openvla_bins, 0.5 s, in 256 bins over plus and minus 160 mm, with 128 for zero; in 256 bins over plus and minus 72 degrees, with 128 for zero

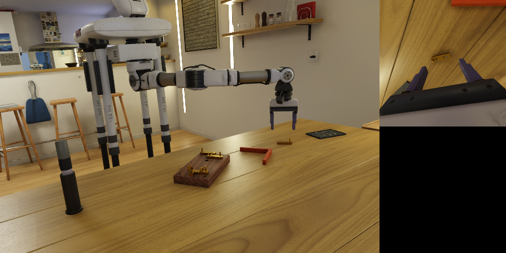R 408 1 1195, 7 97 25, -97 0 25, 78. Base. Camera 399, -7 -97 -24

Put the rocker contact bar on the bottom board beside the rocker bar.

134 151 136 128 127 128 181 128 128 128
